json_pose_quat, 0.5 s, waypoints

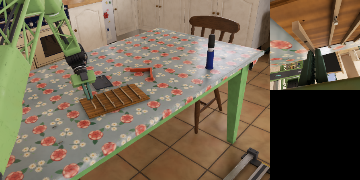R 782 -33 42, -61 -36 -70, 52 -85 -1, 4. Base. Camera -150 -360 633, 86 10 -50, 8 -99 -7
{"arm": {"position": [0.782, -0.033, 0.042], "rotation": [0.099, 0.888, 0.253, -0.371], "gripper": 0.004}, "base": [0.000, 0.000, 0.000]}

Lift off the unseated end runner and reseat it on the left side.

{"arm": {"position": [0.780, -0.033, 0.020], "rotation": [0.100, 0.888, 0.249, -0.373], "gripper": 0.000}}
